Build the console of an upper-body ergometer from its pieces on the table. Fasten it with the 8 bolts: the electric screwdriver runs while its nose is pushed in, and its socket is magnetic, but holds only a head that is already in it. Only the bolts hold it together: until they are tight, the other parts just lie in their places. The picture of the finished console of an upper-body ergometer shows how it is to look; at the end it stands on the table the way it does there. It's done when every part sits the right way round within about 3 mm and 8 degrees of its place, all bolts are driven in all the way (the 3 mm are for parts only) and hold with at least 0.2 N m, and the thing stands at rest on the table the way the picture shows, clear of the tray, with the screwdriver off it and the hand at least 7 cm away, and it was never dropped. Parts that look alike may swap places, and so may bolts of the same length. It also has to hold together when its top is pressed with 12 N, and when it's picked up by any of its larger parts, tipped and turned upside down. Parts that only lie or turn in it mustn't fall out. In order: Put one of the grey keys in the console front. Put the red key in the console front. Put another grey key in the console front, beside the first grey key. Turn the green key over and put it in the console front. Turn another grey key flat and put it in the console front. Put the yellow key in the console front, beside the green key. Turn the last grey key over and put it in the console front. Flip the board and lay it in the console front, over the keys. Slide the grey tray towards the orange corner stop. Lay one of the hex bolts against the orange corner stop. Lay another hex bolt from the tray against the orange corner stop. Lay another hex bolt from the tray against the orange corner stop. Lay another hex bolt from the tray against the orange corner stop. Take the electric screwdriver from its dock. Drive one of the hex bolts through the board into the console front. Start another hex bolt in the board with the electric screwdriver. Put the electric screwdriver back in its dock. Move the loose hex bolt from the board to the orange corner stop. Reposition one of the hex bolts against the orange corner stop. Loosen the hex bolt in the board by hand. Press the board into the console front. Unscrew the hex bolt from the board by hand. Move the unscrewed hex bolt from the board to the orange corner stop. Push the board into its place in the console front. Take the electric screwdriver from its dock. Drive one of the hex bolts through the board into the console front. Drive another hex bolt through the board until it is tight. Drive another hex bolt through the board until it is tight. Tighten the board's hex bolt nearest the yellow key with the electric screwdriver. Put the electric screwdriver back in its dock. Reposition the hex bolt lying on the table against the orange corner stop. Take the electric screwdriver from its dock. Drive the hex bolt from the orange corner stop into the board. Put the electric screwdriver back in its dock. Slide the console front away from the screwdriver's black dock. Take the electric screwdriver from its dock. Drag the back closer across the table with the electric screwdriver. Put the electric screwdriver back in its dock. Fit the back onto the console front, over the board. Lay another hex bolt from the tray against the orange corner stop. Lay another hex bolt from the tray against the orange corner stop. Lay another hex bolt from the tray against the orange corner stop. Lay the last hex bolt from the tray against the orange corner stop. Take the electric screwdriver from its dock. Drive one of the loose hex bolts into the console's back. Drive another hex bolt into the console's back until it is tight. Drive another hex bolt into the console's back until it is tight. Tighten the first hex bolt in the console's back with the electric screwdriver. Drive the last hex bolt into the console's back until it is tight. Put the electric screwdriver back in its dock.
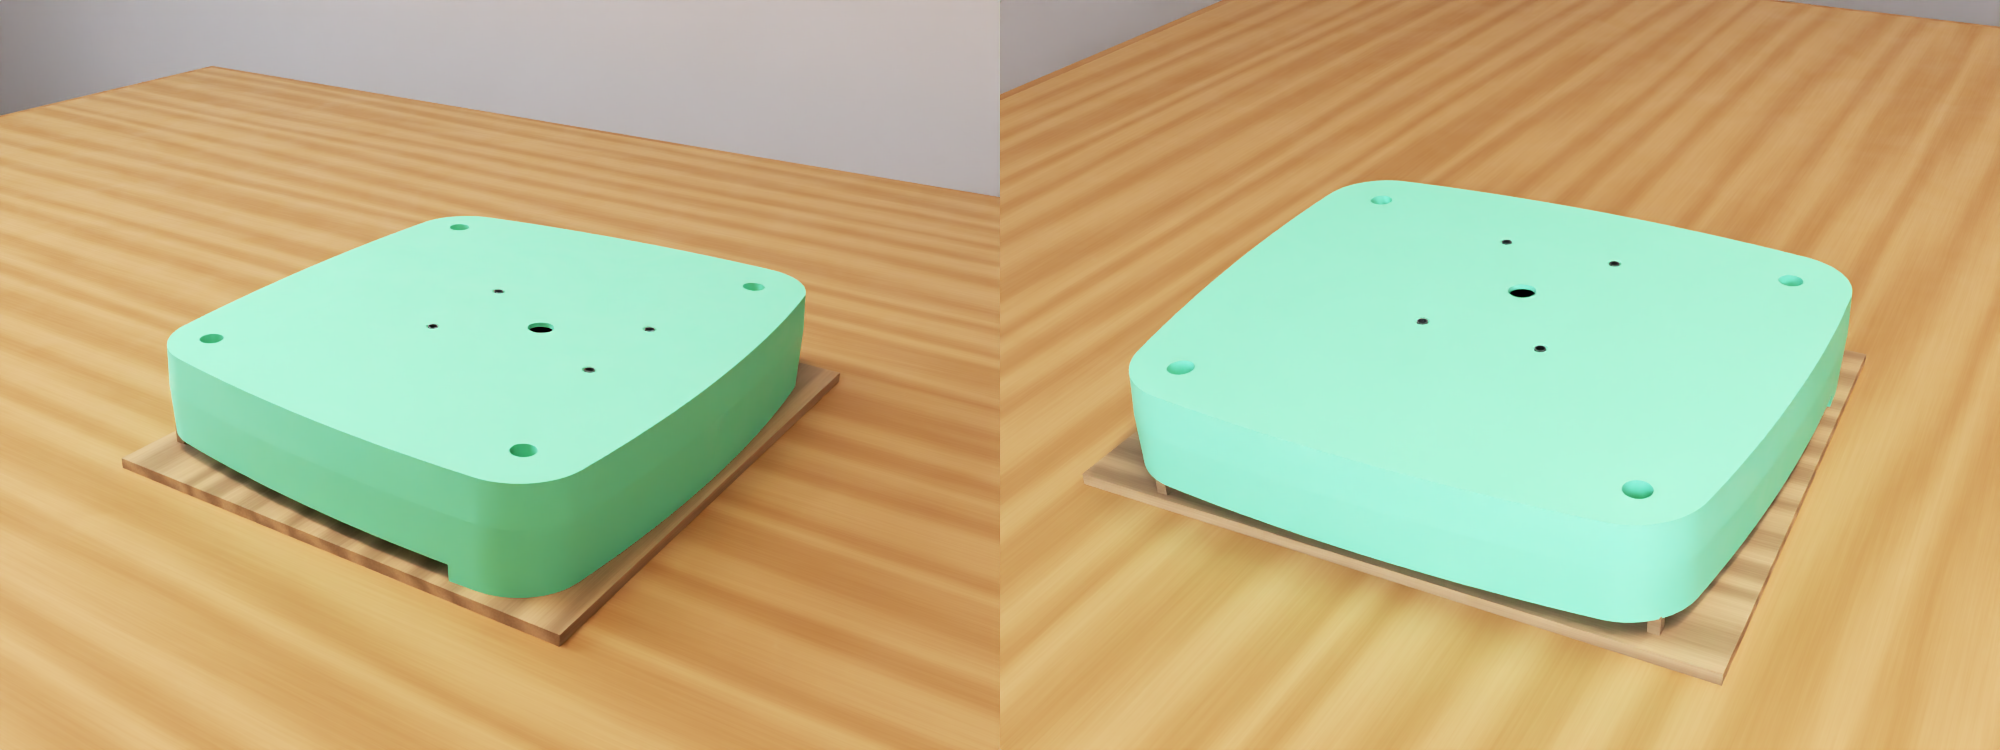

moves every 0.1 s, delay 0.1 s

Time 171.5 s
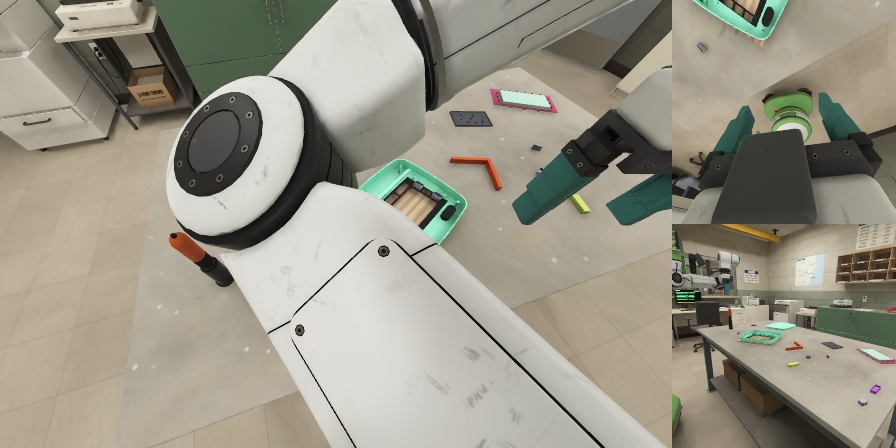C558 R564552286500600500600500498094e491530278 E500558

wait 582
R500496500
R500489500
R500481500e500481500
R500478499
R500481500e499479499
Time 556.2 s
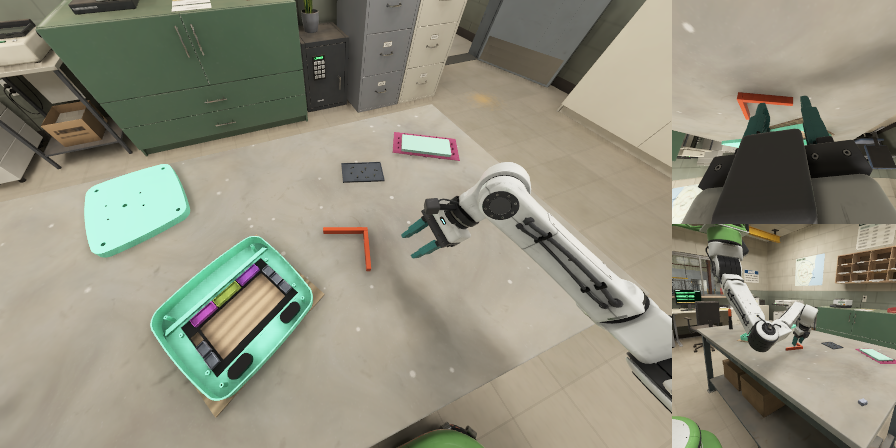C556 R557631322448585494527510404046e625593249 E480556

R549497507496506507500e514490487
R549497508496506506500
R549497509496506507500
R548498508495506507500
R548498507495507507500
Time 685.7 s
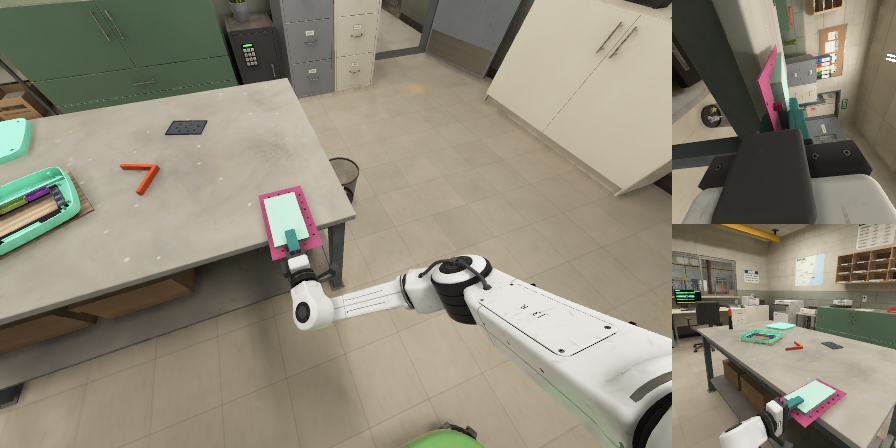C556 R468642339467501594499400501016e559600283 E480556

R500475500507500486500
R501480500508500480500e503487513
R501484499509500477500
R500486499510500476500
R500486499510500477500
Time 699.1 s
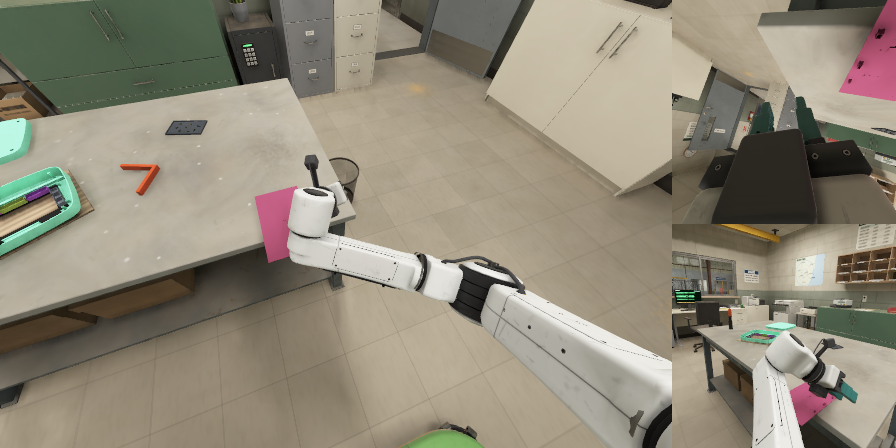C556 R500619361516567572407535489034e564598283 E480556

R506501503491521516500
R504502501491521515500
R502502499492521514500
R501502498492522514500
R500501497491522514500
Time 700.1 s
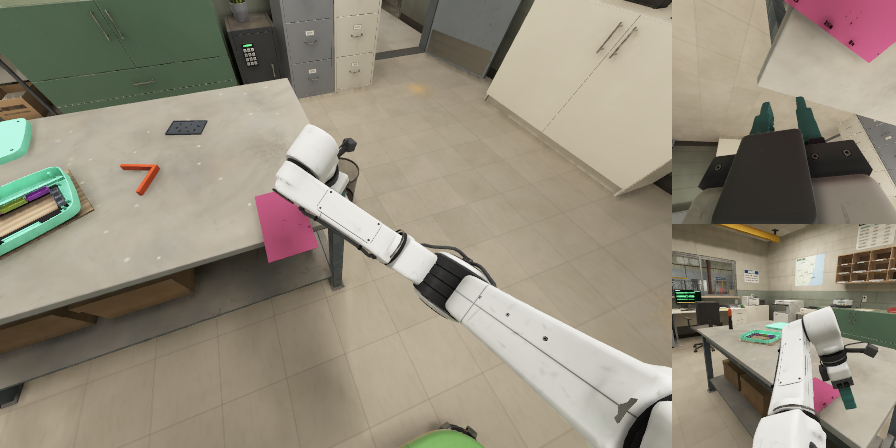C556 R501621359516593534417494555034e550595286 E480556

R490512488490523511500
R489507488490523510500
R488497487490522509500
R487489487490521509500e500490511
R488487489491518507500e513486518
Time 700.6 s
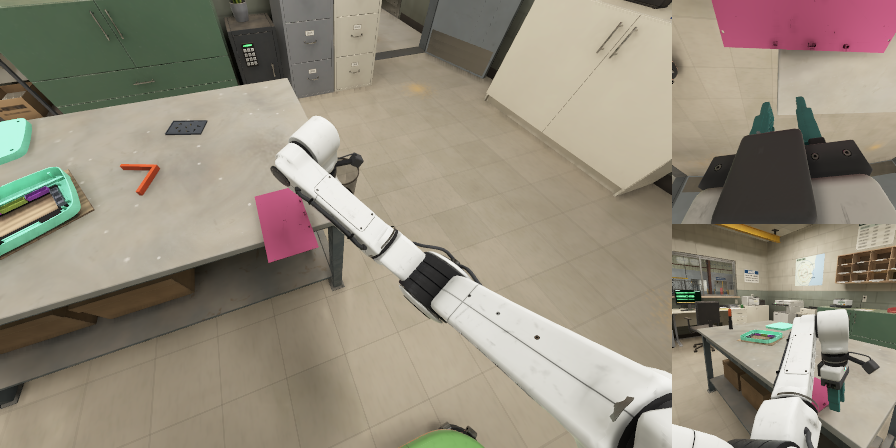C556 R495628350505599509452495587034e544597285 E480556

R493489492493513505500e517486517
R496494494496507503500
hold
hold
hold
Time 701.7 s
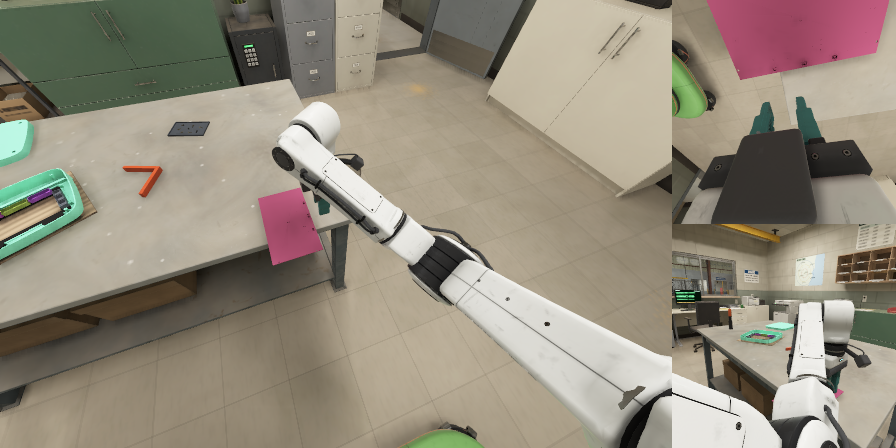C556 R490622350500600500466500594034e547592292 E480556

B523519499
B517514499
B508507500
hold
R501499500
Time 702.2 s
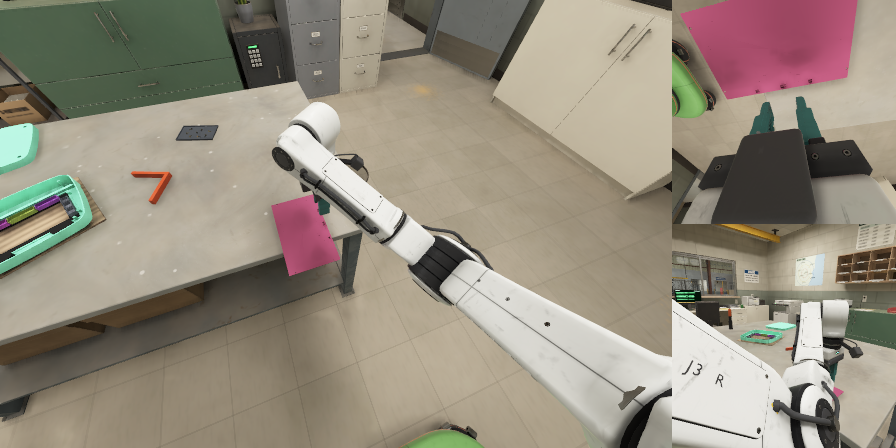C555 R487625351500600500465500594034e543595294 E480556

hold
hold
hold
hold
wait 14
R500504500500500500486
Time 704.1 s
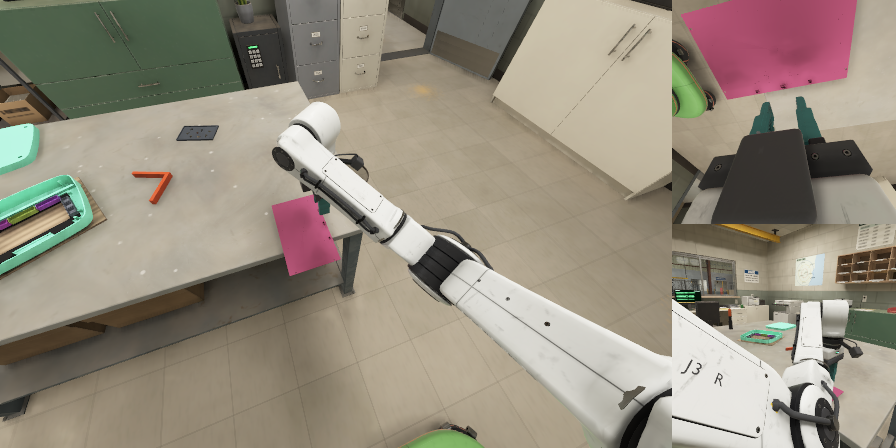C555 R487625352500600500465500594034e544595294 E480556

R501514499
R501523499
R500527499
R500527499
R500526499
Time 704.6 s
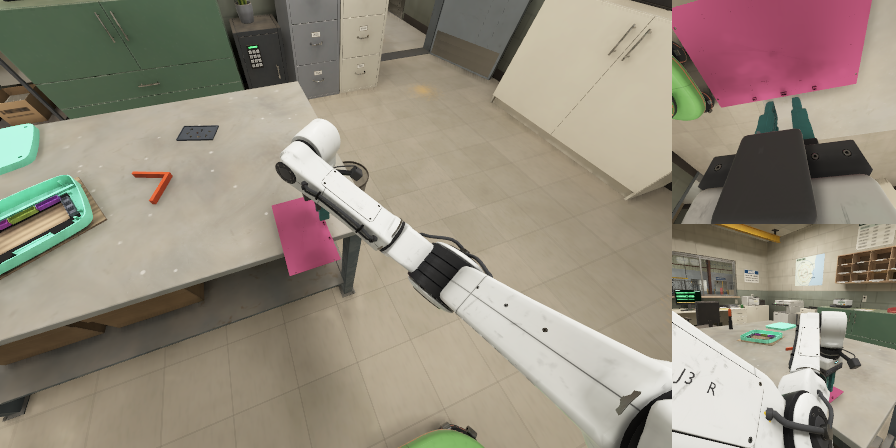C555 R487636351500600500465500594020e544598291 E480556

R500523499
R500518499
R500513499
hold
hold
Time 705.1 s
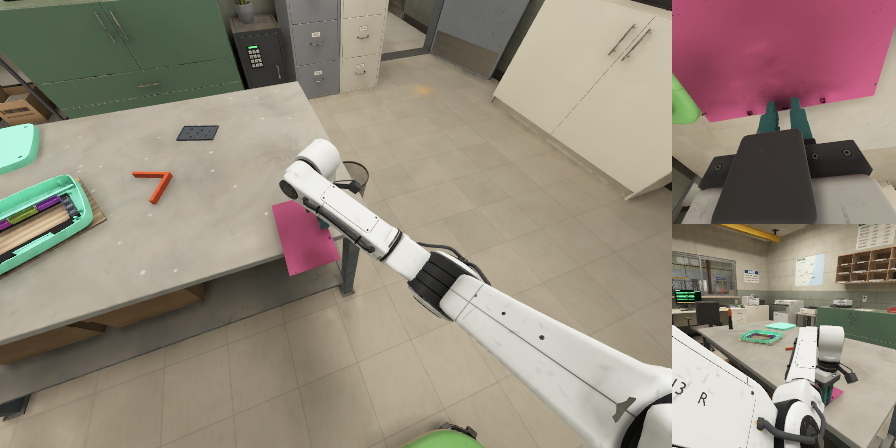C555 R487645351500600500465500594020e544600289 E480556

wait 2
R501500500
R501501500
R500503501
R500504500
R500504500
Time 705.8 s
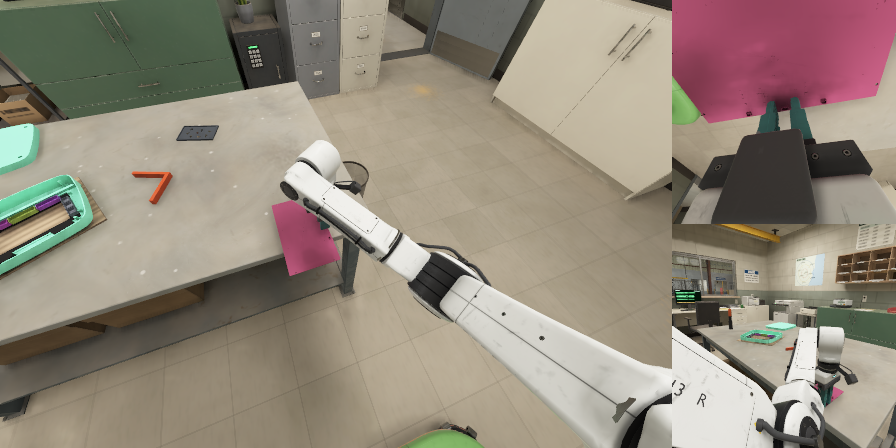C555 R487646351500600500465500594020e544600289 E480556

R500504500
R500500500
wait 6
R500500500500500500480
hold
hold
hold
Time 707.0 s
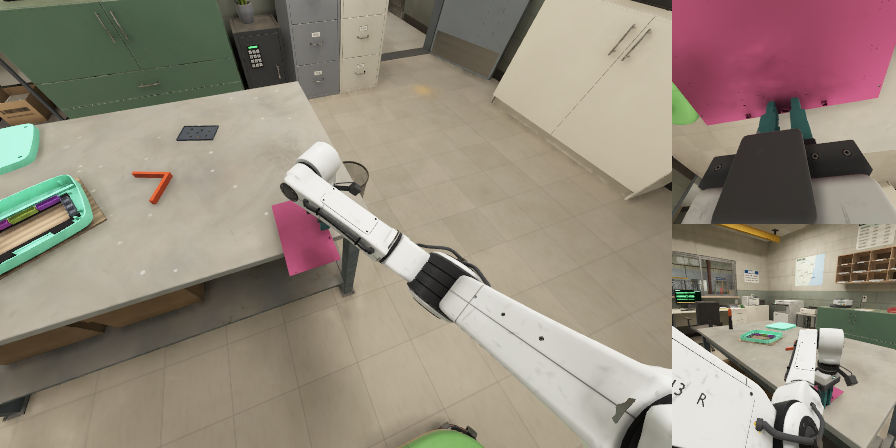C555 R487646351500600500465500594020e544600289 E480556

hold
hold
hold
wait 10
R500492500501500496500
R499481499503500491500
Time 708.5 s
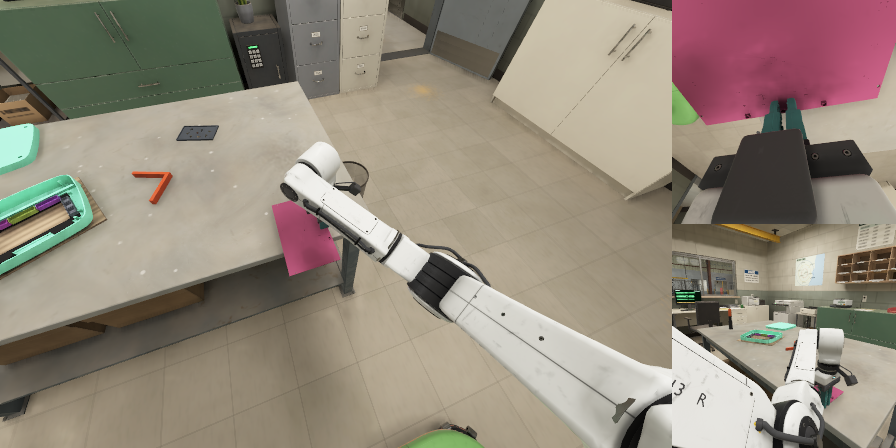C555 R487646351502600501465500594011e543599289 E480556

R498471499505500487500
R497465499505500487500
R494465498503505490500e498477522
R493469496502511494500e511466533
R495476493501517497500e514464532
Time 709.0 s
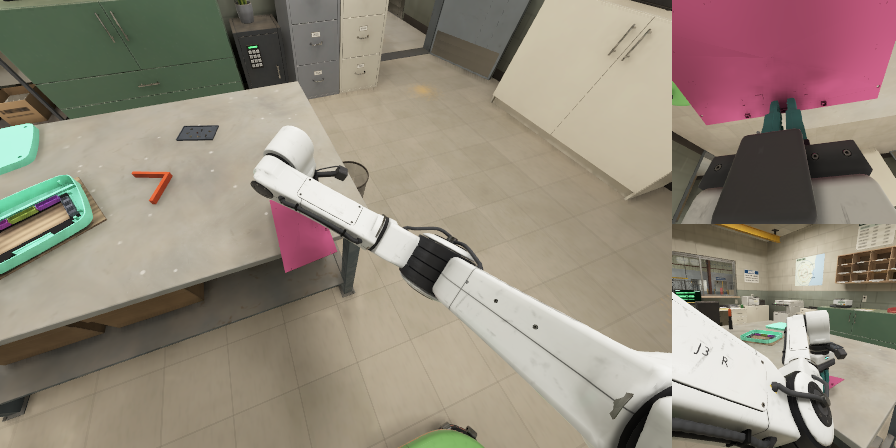C555 R485630350522597507472499596011e541589298 E480556

R494481490500519499500e510470524
R492483489499520501500e505475518
R492484490499520501500e503479515
R492485490500520501500e501482511
R492488490500520501500e499486508
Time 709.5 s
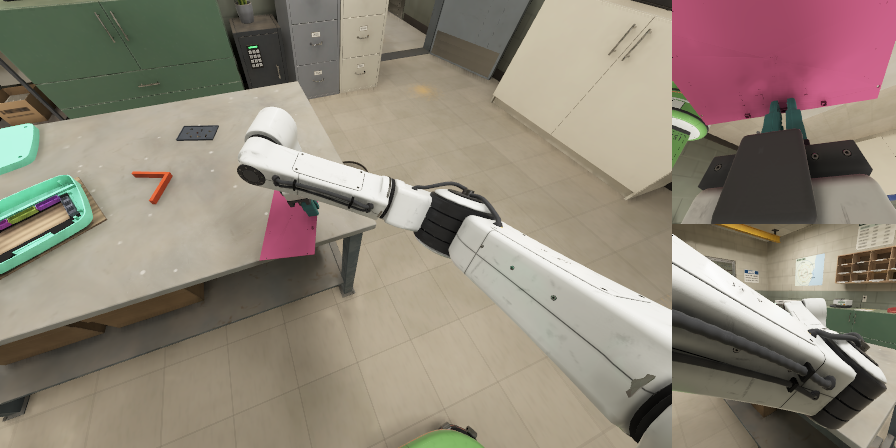C555 R482622345524597500503499600011e543578307 E480556

R492490490500520501500e499489506
R492493490500519501500e498492504
R491495490500519501500e499491504
R491496491500519501500e501488506
R492497491500520501500e503485508
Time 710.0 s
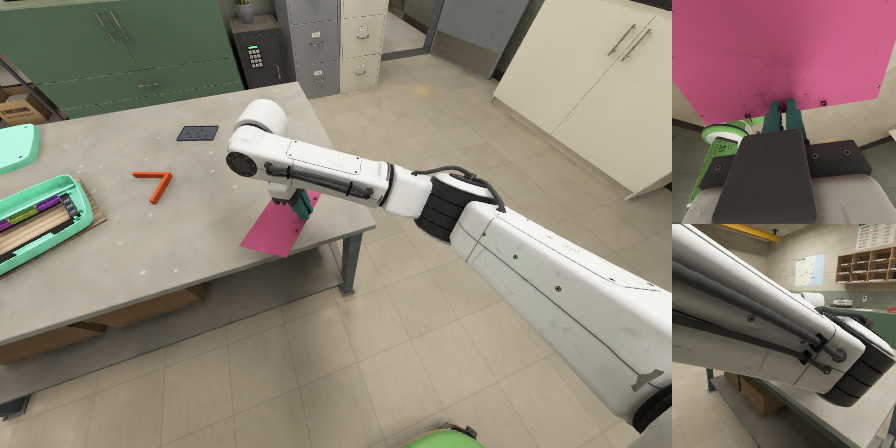C555 R477619340522597492538499593011e543573310 E480556

R492498491500520501500e503484508
R492498492500518501500e503485507
R493498493500515501500e502488506
R495498495500510501500
Re501496502
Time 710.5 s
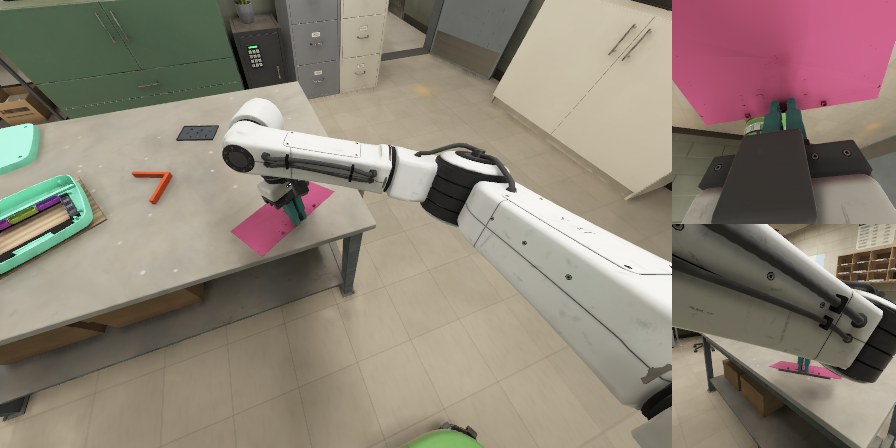C555 R473618336518597485566500575011e543565314 E480556

hold
hold
hold
hold
B501503500
B503508500
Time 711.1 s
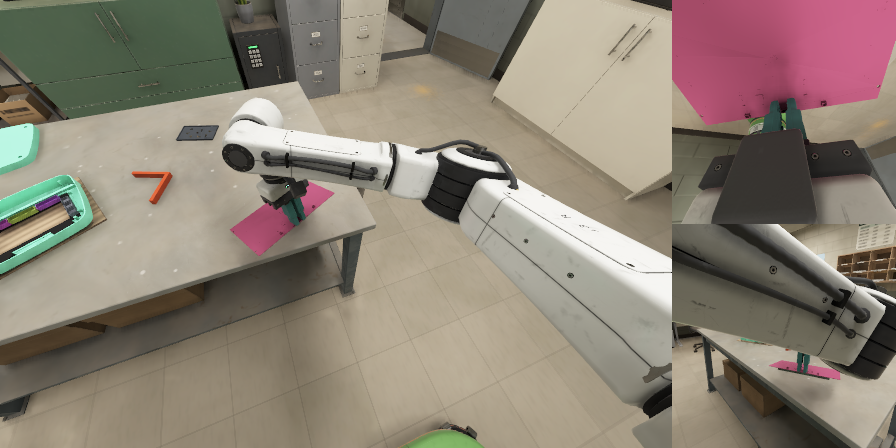C555 R473618336517597485566500575011e543564314 E480556

B505514500
B507520500
B510525500
B512530500
R500499500 B513535500
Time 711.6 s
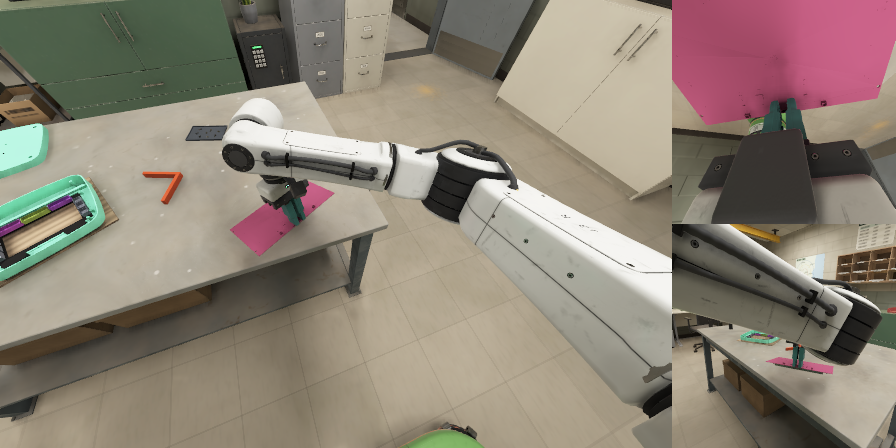C556 R475616332517597485567500574011e547562310 E480556

B514540500
B517545500
B519549500
B520552500
B521556500
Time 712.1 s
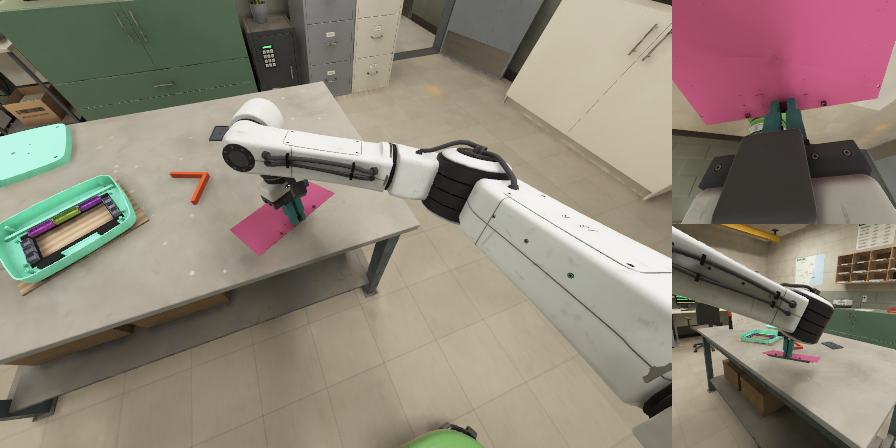C556 R473616332517597484567500574011e546562309 E480556

B522560500
B523562500
B524564500
B525566500
B525568500
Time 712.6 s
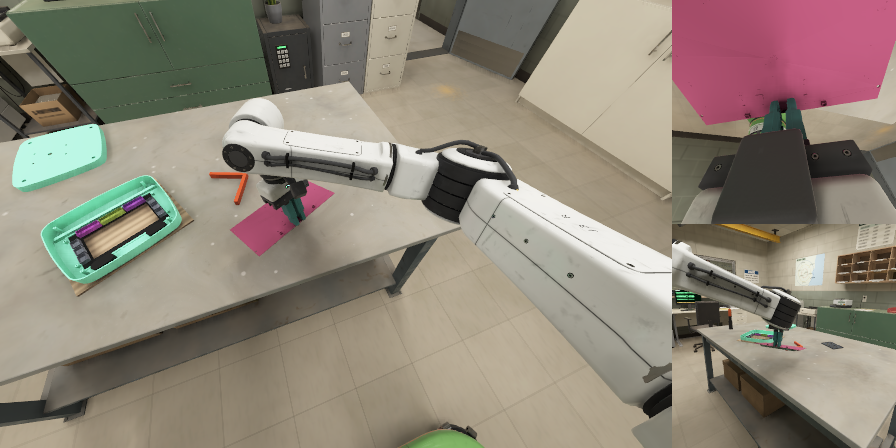C556 R474615332517597484568500573011e547561308 E480556

B525569500
B526569499
B526568499
B525568500
B525567500
